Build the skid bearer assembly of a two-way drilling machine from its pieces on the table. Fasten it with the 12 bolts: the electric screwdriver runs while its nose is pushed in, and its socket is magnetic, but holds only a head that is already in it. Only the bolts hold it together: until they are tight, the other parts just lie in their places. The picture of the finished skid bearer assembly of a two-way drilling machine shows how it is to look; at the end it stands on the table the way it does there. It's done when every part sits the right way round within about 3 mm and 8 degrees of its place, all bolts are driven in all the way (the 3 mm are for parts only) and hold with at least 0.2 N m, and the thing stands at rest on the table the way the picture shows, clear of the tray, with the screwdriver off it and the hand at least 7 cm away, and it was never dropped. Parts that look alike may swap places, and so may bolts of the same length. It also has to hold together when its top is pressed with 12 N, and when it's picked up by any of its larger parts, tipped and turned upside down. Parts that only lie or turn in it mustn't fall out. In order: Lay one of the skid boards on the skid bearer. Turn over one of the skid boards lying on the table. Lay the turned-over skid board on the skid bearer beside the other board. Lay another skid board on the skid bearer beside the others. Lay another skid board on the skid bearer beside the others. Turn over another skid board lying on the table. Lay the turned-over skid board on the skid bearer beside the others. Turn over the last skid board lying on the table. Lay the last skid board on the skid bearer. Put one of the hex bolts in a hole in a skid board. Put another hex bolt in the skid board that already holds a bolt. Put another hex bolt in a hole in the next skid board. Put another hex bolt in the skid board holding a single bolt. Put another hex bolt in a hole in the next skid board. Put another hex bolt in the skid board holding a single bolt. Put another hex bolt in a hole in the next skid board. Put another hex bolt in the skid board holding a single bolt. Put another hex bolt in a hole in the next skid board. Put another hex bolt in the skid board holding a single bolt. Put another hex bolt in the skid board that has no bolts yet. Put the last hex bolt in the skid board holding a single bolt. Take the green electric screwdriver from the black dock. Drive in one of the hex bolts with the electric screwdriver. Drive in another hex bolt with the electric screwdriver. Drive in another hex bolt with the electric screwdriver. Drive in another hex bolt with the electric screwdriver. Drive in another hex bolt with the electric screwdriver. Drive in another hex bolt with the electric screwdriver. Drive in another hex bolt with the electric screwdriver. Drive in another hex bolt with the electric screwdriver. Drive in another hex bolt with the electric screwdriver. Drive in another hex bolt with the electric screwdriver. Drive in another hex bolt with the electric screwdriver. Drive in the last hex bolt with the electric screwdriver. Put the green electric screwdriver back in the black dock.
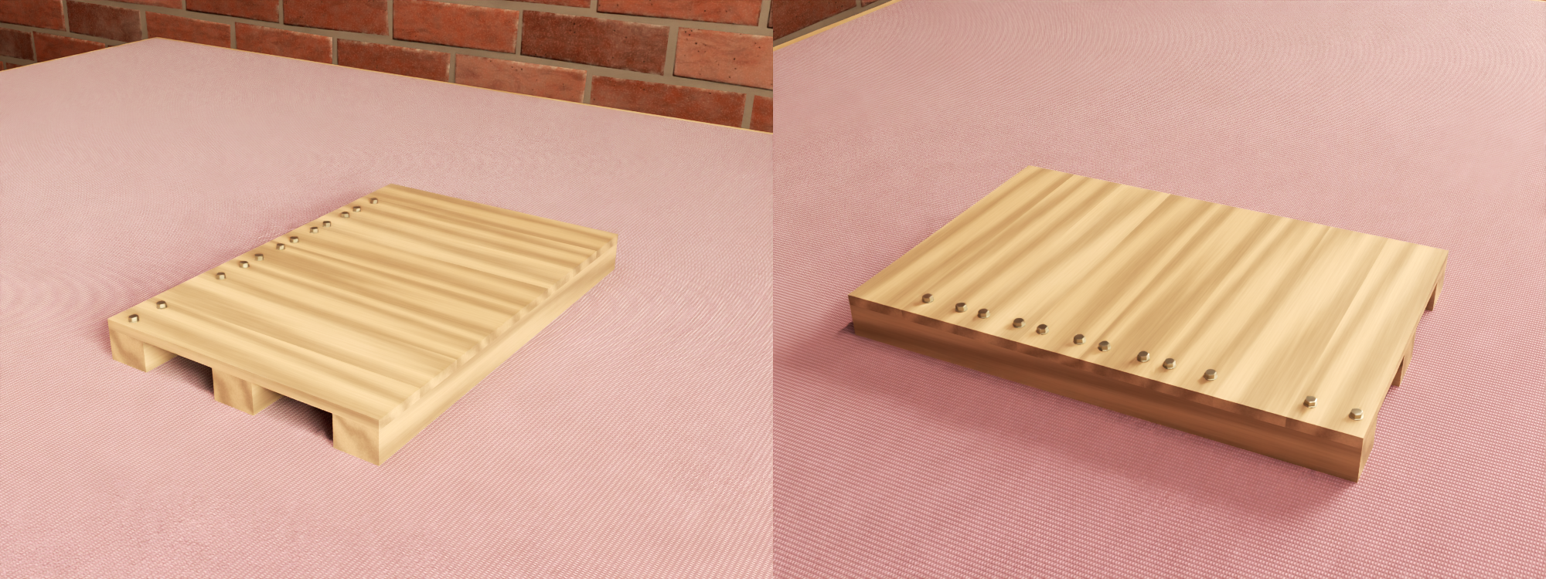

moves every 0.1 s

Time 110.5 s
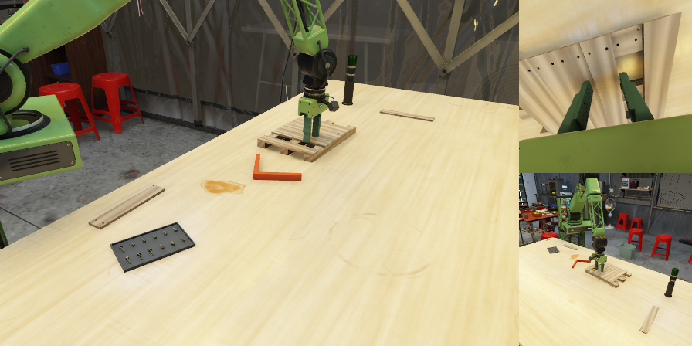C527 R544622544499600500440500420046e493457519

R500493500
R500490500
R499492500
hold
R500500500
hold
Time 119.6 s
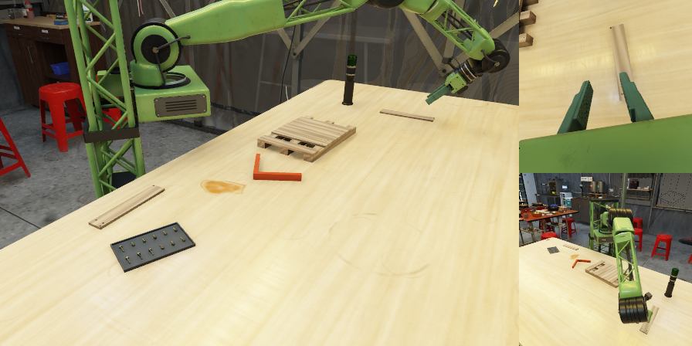C527 R656608605439573531546500589046e593509573

B530525489
B525520491
B519516493
B513512495
B507507498
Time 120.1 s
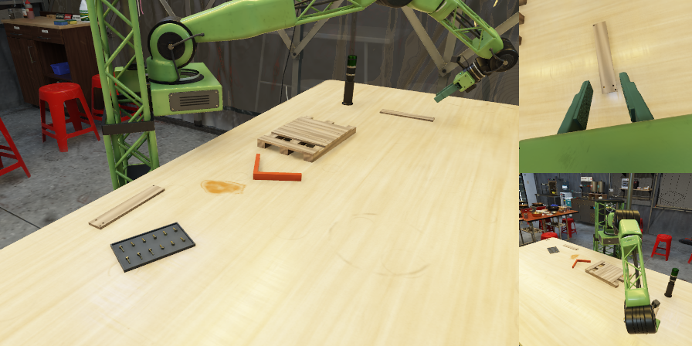C527 R666608611440573533549500587046e602509580

hold
hold
hold
hold
hold
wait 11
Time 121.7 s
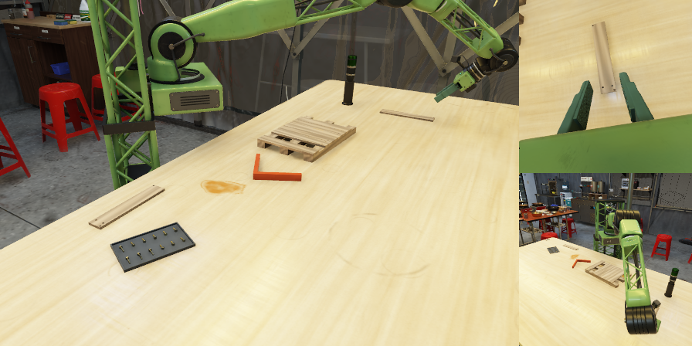C527 R666608611440573533549500587046e603509581

R499506500500501500500
R496517499500502500500
R494526498500502500500
R495529498500502500500
R496526499500502500500
